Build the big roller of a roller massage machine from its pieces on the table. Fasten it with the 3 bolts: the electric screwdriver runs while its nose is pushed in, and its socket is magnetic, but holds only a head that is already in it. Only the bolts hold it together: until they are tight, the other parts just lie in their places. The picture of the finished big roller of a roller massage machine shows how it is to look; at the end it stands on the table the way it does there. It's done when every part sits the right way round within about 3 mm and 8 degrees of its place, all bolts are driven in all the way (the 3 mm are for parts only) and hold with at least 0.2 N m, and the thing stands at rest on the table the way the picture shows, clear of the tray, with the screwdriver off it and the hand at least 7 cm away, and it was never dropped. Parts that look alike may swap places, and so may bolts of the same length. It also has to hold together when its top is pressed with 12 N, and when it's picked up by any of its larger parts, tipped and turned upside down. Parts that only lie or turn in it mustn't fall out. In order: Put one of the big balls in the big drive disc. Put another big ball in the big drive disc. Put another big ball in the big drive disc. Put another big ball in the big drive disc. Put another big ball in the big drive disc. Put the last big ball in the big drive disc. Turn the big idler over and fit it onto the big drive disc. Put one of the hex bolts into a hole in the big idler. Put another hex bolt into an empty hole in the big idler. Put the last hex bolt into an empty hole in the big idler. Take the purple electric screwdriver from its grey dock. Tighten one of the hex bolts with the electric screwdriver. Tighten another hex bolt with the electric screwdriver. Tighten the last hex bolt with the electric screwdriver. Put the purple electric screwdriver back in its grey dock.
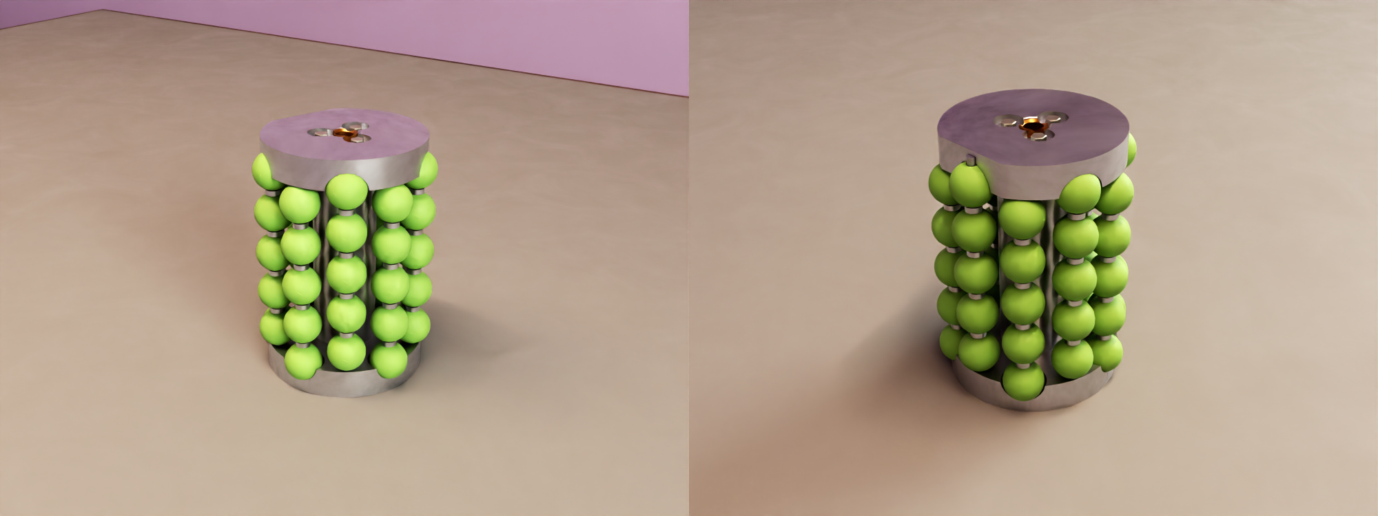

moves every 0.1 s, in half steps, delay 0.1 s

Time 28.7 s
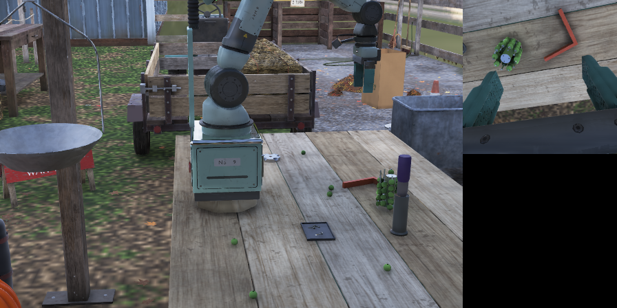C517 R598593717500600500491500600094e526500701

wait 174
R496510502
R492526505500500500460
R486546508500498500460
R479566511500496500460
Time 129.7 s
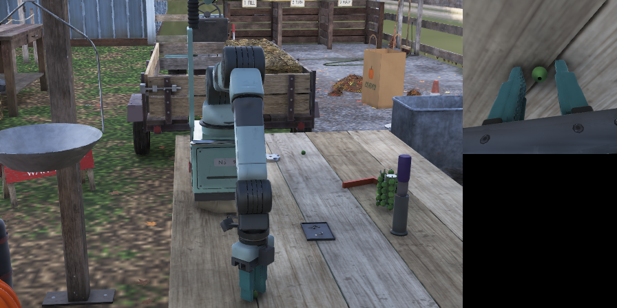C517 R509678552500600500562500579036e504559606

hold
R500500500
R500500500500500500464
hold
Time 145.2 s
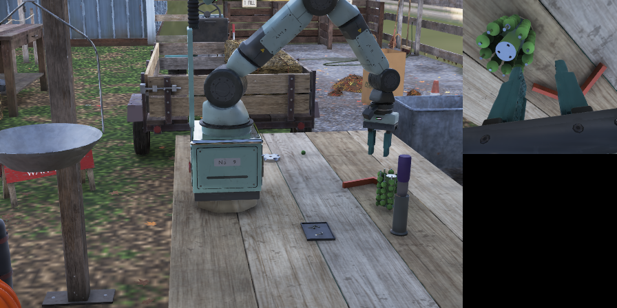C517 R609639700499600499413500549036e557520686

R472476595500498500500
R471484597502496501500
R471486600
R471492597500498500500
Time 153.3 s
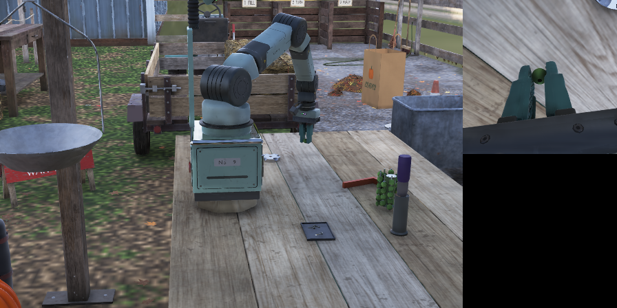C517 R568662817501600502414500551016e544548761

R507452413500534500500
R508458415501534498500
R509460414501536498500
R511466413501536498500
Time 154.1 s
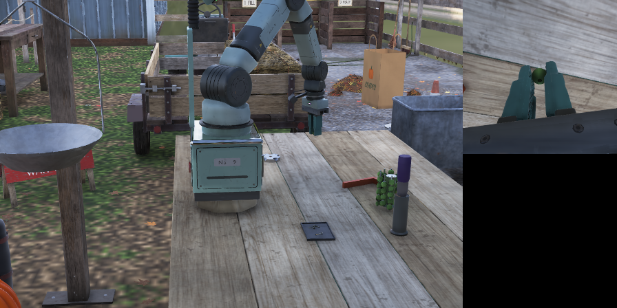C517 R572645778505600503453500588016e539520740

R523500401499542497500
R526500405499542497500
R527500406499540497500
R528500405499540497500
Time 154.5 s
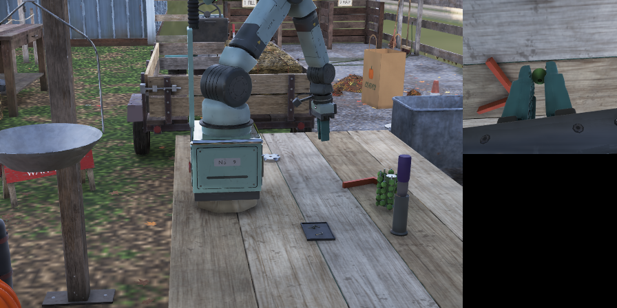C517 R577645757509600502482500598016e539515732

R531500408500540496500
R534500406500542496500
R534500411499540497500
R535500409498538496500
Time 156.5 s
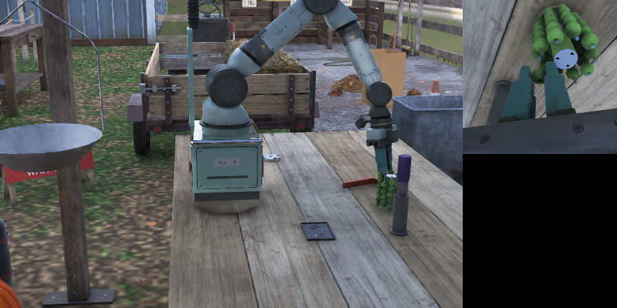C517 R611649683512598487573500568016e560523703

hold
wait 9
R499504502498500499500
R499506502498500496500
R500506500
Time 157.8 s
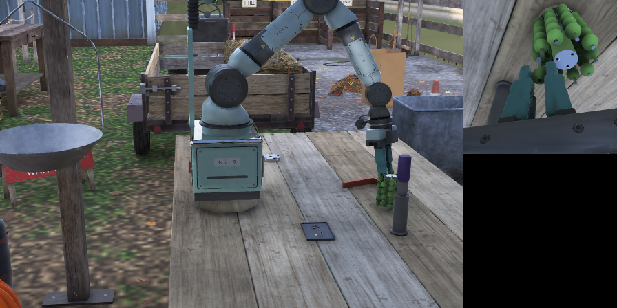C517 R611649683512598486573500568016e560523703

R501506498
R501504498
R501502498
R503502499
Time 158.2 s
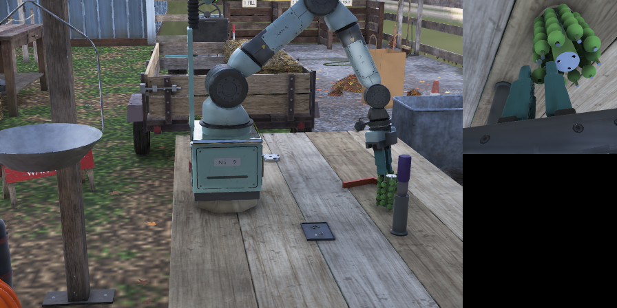C517 R611650683513598486573500568016e561524703

R503502499
R501502498506500506500
R501502498510500511500
R501502498512500512500
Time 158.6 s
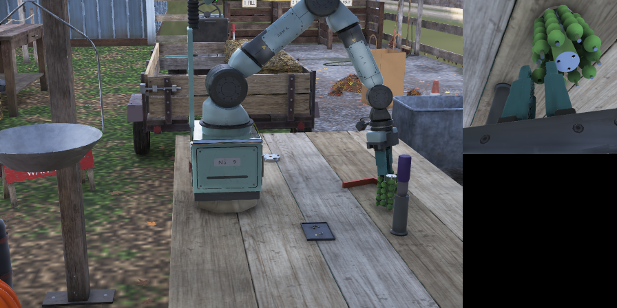C517 R612651683510599489573500568016e561525702

R500502500514500511500
R500504500511500509500
R500504500507500507500
R500506500505500503500
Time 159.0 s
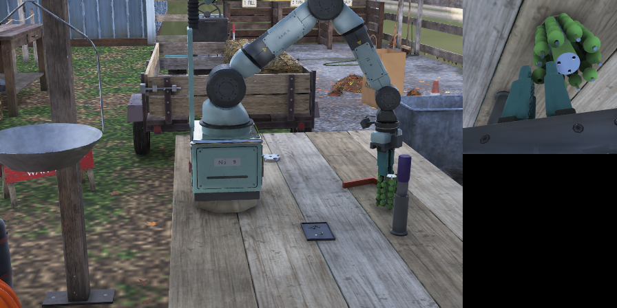C517 R612651683502600497573500568016e563526694

R500508500
R500508500
R500506500
R500506500
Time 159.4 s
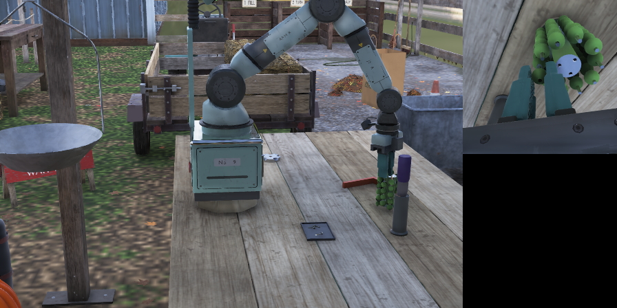C517 R612653683502600499573500568016e564527692

R500508500
hold
hold
hold
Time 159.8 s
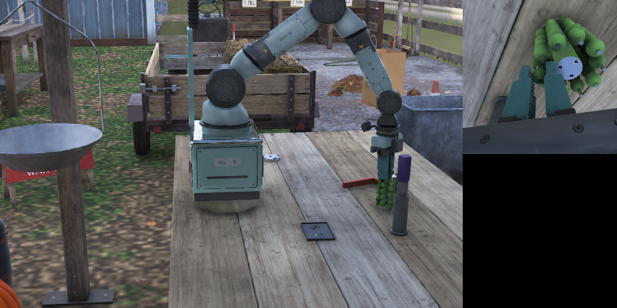C517 R612654683502600499573500568016e565528692

hold
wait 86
R500500500500500500515
R500500500500500500506
hold
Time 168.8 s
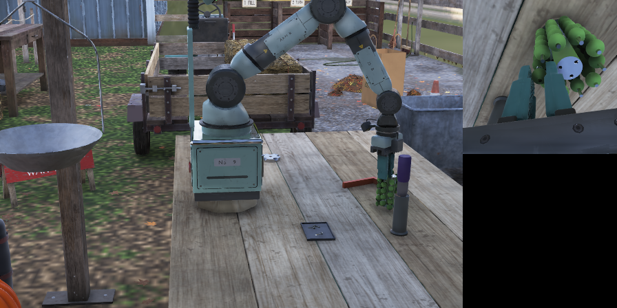C517 R612654683502600499573500568016e565528692

hold
R500498500
R500488500
R500476500500500500540
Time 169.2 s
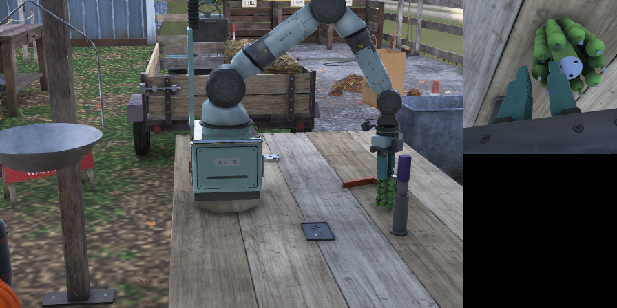C517 R612653683502600499573500568022e565528692

R499460502500496500540
R496446510498492499540
R484440530495484497540
R469438554494476494540
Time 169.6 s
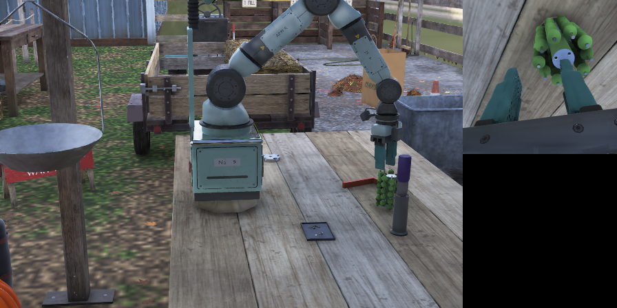C517 R611644684503600498570500571054e560523694

R461454570494470494533
R457470581494468494500
R455482585494468491500
R454486587495466490500
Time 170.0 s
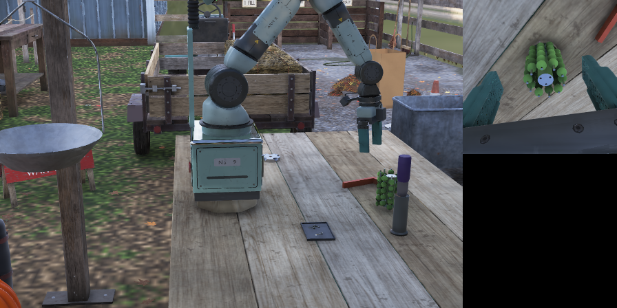C517 R602634700509599495552500585094e548512703

R454490589496464491500
R454492589496462491500
R455492588496462488500
R453492588497460486500
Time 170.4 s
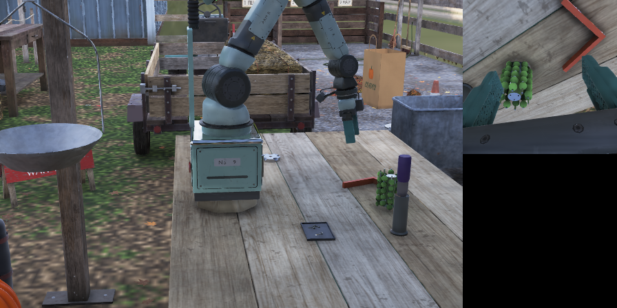C517 R592632720519598495526500597094e538507713

R452496590498458487500
R453498588500458488500
R451500587501458487500
R451500587501456487500
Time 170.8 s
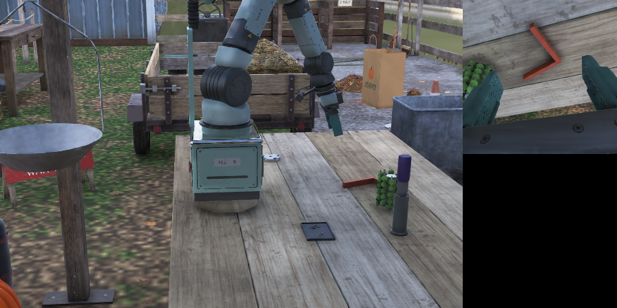C517 R581631739529596502495500600094e527505723

R452498590504454486500
R453498588504456486500
R450498589506456487500
R447498590506454487500
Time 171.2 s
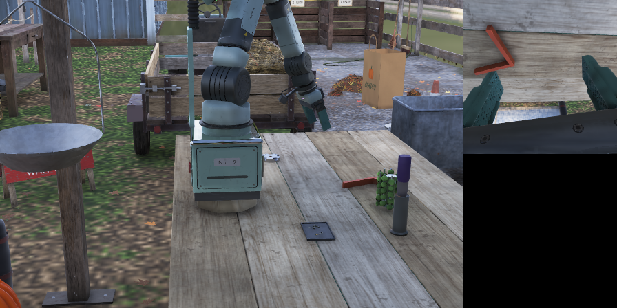C517 R570631758537592515462500592094e516505732

R447500590507454488500
R447502590509454489500
R447508590509456489500
R446514591511456490500e470524545
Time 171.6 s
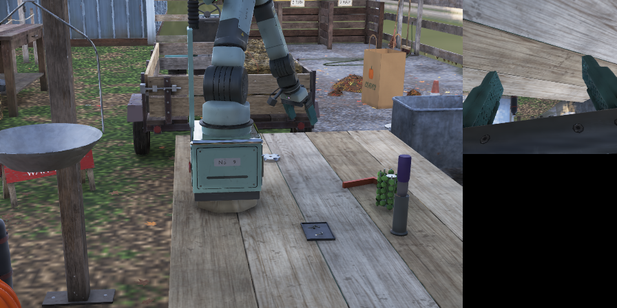C517 R558631778536587533432500574094e507506739

R448518588512458491500
R448522588511458493500
R447528590511458493500
R449534586513460494500
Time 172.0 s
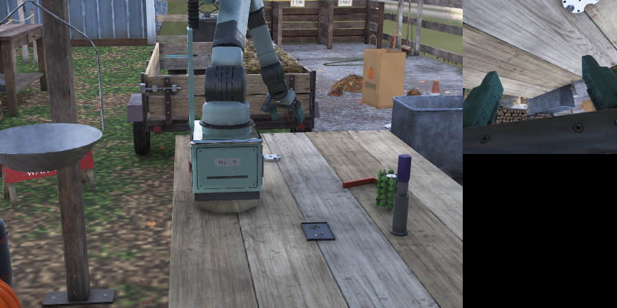C517 R547636798528582551412500548094e502512750

R454548578512462496500
R458562568511464497500
R467578550511468497500e511582570
R478588536510470499500
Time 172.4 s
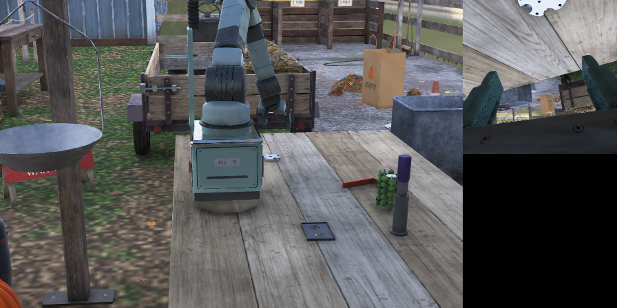C517 R536648814514576564402500522094e502524762

R487582520507474500500e522588556
R495572509507482500500
R499554502504490500500
R501536498503496499500
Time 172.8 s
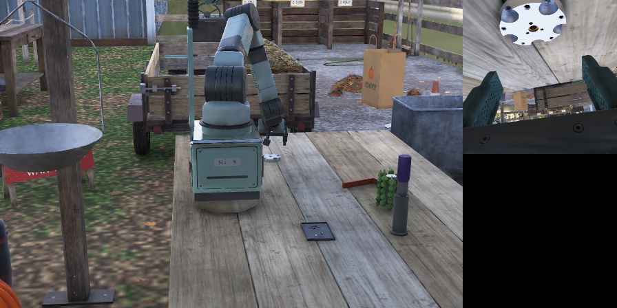C517 R534665818503572569400500505094e506543775

R501516498
hold
hold
hold
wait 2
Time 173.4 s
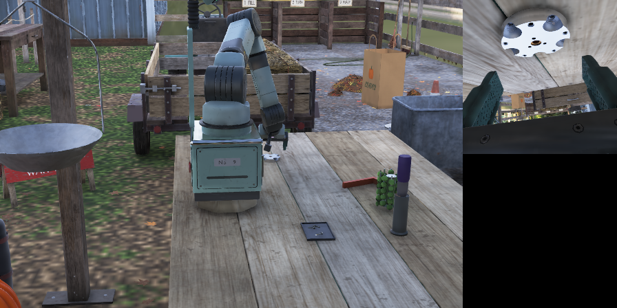C517 R534668818503572570400500504094e507548777

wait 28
R500508500
R499520502499498502500
R499530502
R500534500500498500500
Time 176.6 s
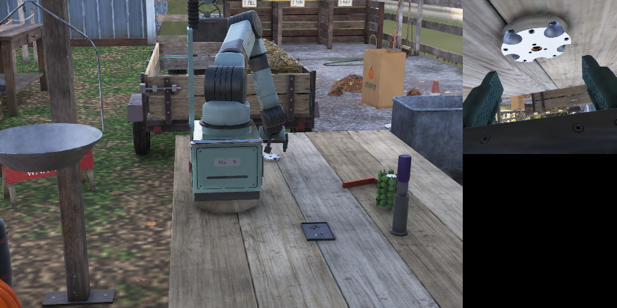C517 R534671818502572569400499503094e508550777

R500532500
R501524498
R500514500
R500506500
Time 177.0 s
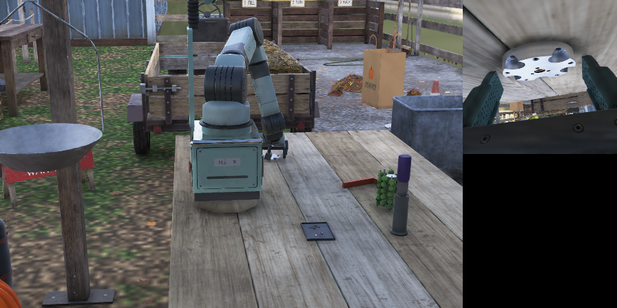C517 R534677818501572570400500502094e509556780

hold
R500500500500500500460
R500500500500500500460
R500500500500500500460
hold
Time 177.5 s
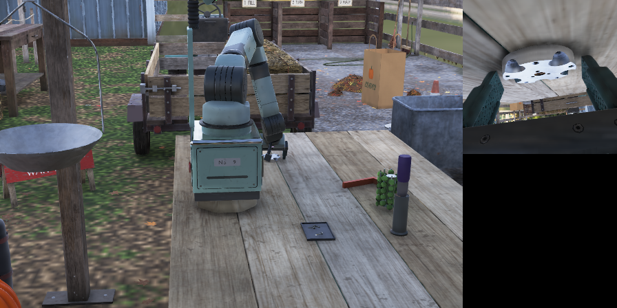C517 R534677818501572570400500502085e509557780

R500500500500500500460
R500500500500500500490
R500500500500500500490
R500500500500500500490
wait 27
R500496500e493496500
R500482500
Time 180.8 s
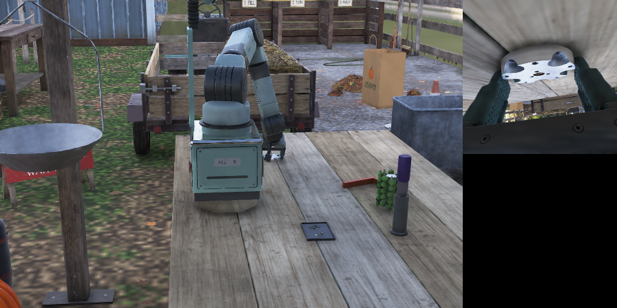C517 R534677818501572570400499502076e509557780

R501464498497504501500
R506442494487516502500
R514432485475528503500
R525442466465538507500
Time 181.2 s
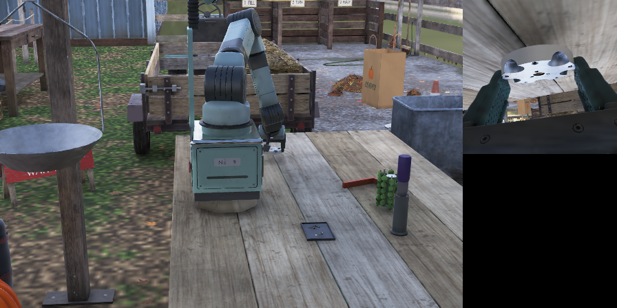C517 R535668817506576564401499510076e507548777

R537460448458544511500
R541478441456542515500
R540490443457536516500
R538496446461528518500
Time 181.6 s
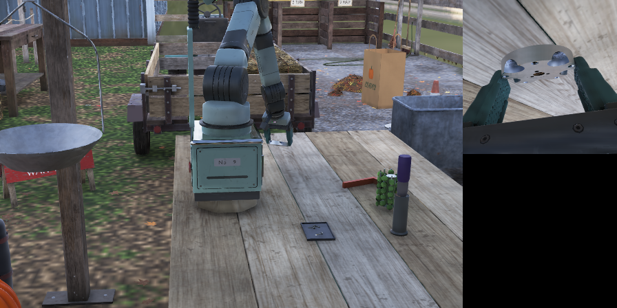C517 R542661806514593535408499540076e513531765

R539498449462522519500
R537498452463518522500e617522440
R537502443457514528500
R543506430451510533500
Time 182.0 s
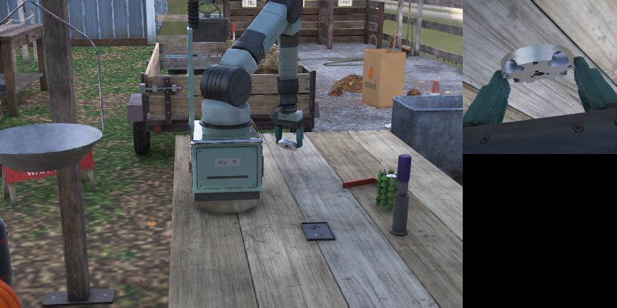C517 R550660795503600504416500555076e539531752

R548508422448500538500
R548508419445490539500
R549512417446480535500
R548518419447470529500
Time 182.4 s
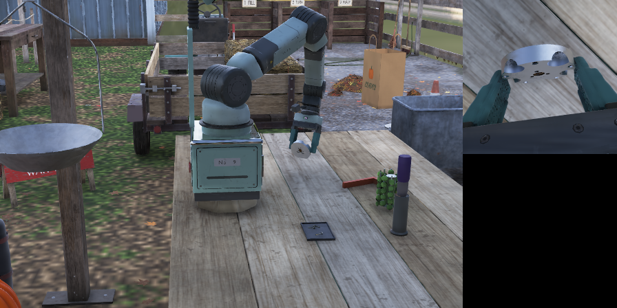C517 R561661778478591465415499553076e557545746

R543530430453468523500
R530540451464472516500
R516542470476480509500
R506536487489490503500
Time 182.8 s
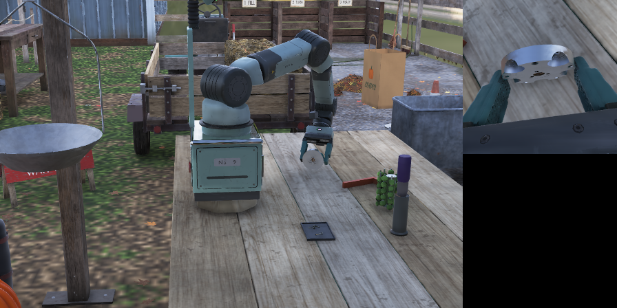C517 R569668765476572435406499534076e561565752

R502522497
R500510500
hold
hold
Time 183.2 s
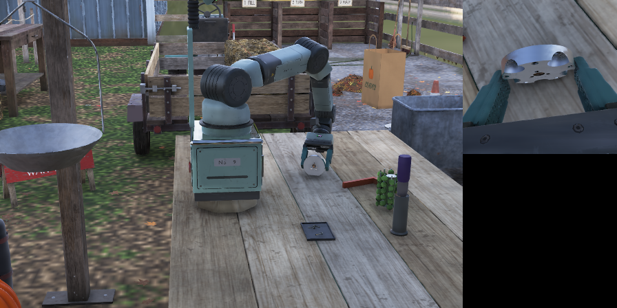C517 R569672764477570432405499531076e561571754

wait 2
R500502500
R500506500
R500508500
R500506500
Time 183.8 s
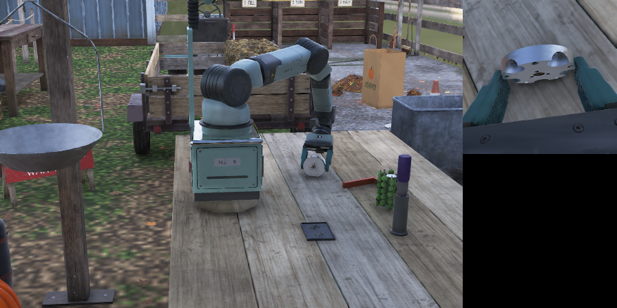C517 R569673764477570432405499531076e561571754

R500506500
R500506500
R500506500
R500500500
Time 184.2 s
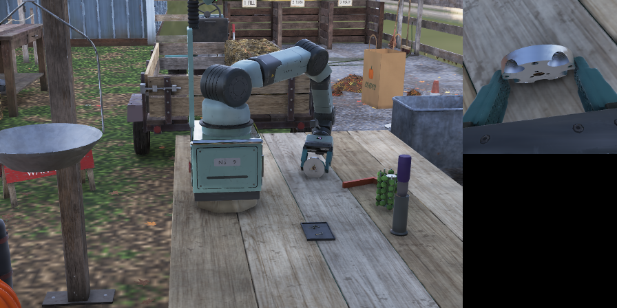C517 R569674764477570432405499531076e560573754

hold
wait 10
R500500500500500500514
hold
hold
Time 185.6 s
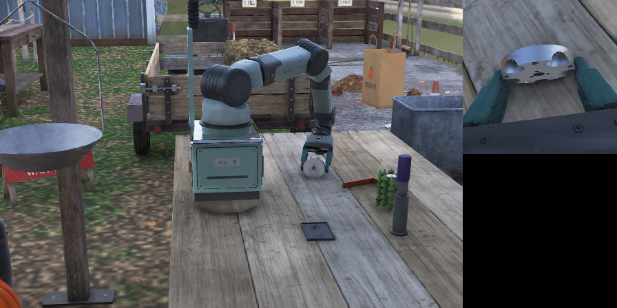C517 R569674764477570432405499531076e560573754

hold
hold
hold
R498500499506500499500
R499500497512500496500
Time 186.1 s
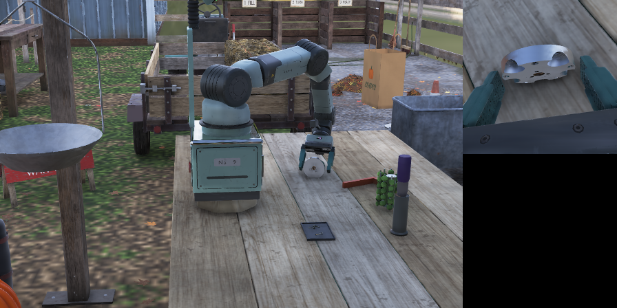C517 R569674764477570432405499531090e560573754

R501500498524500491500
R501498498536500487500
R500498496547500484500
R499498497554500481500
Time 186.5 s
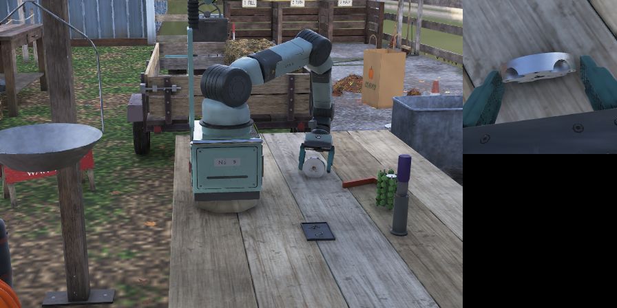C517 R569674764482582445405500531090e562562749

R499498497556500481500
R498500499555500483500
R498500499555500483500
R498500499554500481500
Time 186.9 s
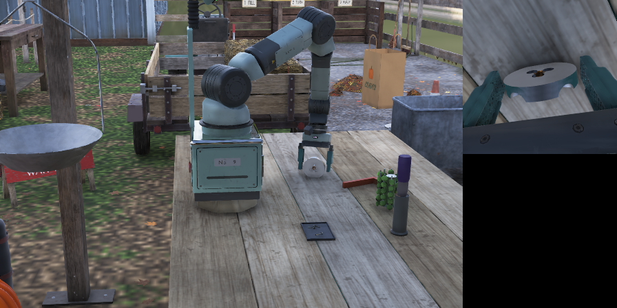C517 R569674763495598483405500531090e562544737

R497500501554500484500
R496500502553500486500e457490551
R499498502553500483500
R503496502554500481500
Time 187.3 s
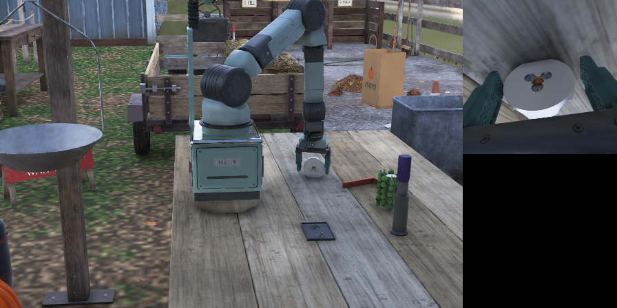C517 R568674762506597523405499531090e554537743

R503496502554498481500
R504498500548500483500
R503498499540500485500
R500498500527500491500
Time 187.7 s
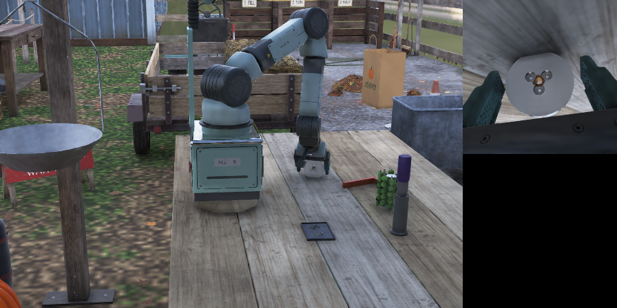C517 R568674762518580558405499530090e559546744

R499500502518500494500
R499500502511500497500
hold
R500500500500500500500
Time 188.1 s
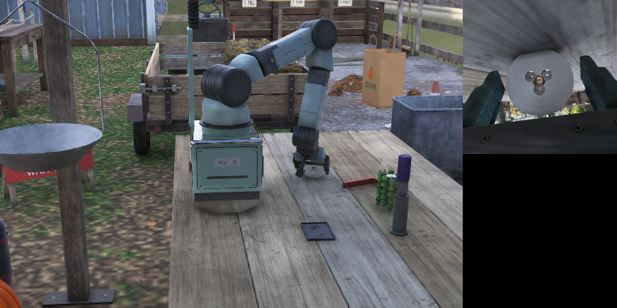C517 R568673762522569569405500530090e565553741

hold
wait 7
R502502501
R504502500
hold
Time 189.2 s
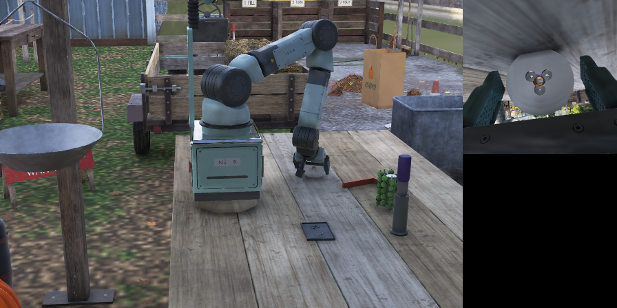C517 R569674763522569569405500530090e565554741

R502500501
R502500501500500500460
R500500500500500500460
R500500500500500500460
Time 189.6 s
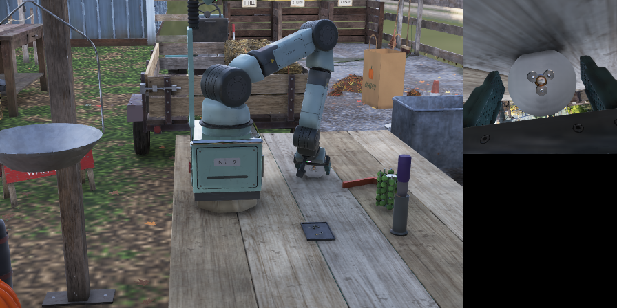C517 R569674763522569569405500530089e565554740

R500500500500500500460
R500500500500500500490
R500500500500500500490
R500500500500500500490
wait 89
R500488500
R503470499499502502500
